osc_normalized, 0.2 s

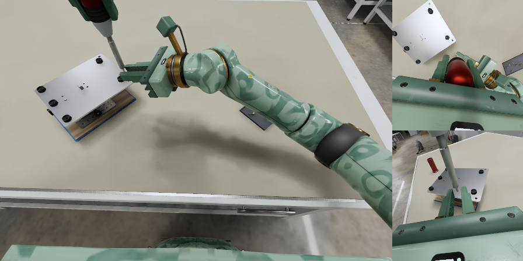R 526 168 157, 24 93 -28, 97 -25 0, 16. L 534 180 287, 27 1 -96, 6 -100 0, 36. Base. Camera 199 2 454, 51 1 -86, 3 -100 0

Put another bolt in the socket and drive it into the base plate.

[0.000, 0.000, 0.000, 0.000, 0.000, 0.000, 0.71, -0.003, -0.002, 0.006, 0.000, 0.000, 0.000, 1.00, 0.000, 0.000, 0.000]
